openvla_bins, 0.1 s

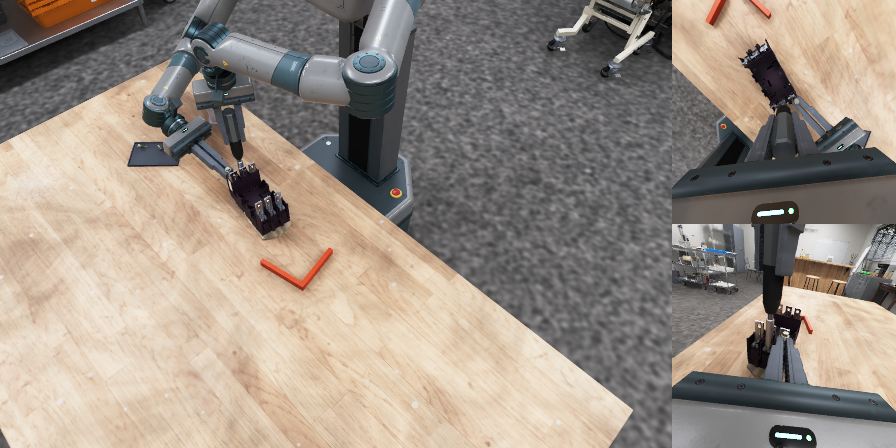R -289 -138 1311, 75 65 -12, -62 64 -46, 5. L -250 -214 1221, 0 57 82, -97 20 -14, 29. Base. Camera 1083, 0 -59 -81

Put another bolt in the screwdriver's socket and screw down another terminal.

128 128 128 128 128 128 0 128 128 128 128 128 128 0 128 128 128
